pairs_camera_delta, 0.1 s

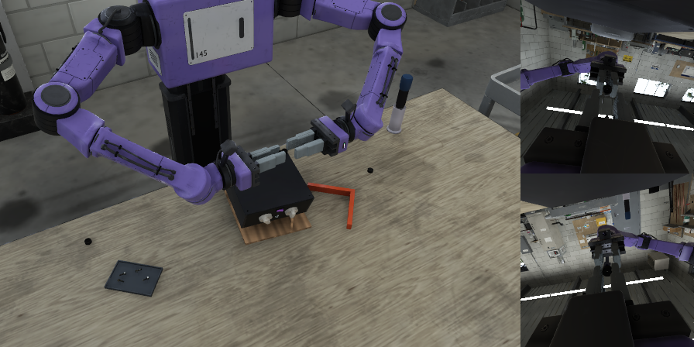R 40 -44 1073, 87 -33 37, -49 -60 63, 16. L 84 -61 1092, -87 33 -37, 49 60 -63, 26. Base. Camera 919, 1 -73 -68

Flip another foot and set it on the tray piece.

R: position x=+0 y=+0 z=+0 grip=-16 | L: position x=-2 y=+1 z=-1 | base forward=+0 left=+0 turn_left=+0.0
